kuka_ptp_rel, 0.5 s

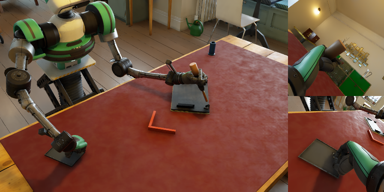R joints 87 36 -99 44 126 -95 -108, 520 -293 773, -20 -10 -97, -44 90 -1, 0, tips 17 39 106, 19 52 108, 7 43 70, -10 41 62, -22 40 56. L joints 29 4 15 82 -38 13 118, 699 322 980, 85 -49 18, -40 -84 -37, 0, tips 14 -49 121, 23 -43 123, 5 -46 123, -9 -33 64, -21 -36 65. Torso joints 207. Base. Camera 1409 -653 1720, -62 54 -58, 66 75 0

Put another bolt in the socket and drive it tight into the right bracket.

R: PTP_REL {A1 -0.42, A2 8.59, A3 0.93, A4 9.83, A5 4.38, A6 11.64, A7 15.59}
L: PTP_REL {A1 0.01, A2 -0.03, A3 0.05, A4 -0.09, A5 0.00, A6 0.08, A7 -0.04}
